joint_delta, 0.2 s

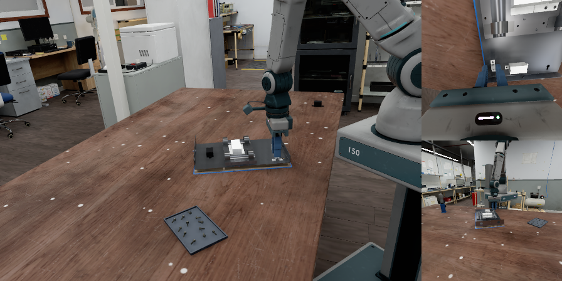R joints 45 34 -14 137 39 13 -63, 242 -285 49, 0 0 -100, -52 -85 0, 18. Torso joints 523. Base. Camera 864 394 497, -45 -80 -40, -85 52 -7

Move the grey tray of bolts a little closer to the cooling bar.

R402496435464492560595500 B500500500
